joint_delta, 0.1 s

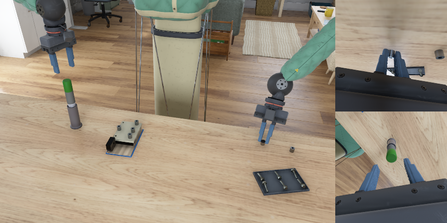R joints 84 63 -104 130 -105 77 -1, 557 -266 266, 0 0 -100, 94 -34 0, 56. L joints 58 81 -114 119 6 -30 76, 499 467 27, 51 -13 -85, 26 97 0, 15. Torso joints 847. Base. Camera 1413 334 721, -81 -21 -55, -24 97 0

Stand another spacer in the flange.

L574485461498735448320494
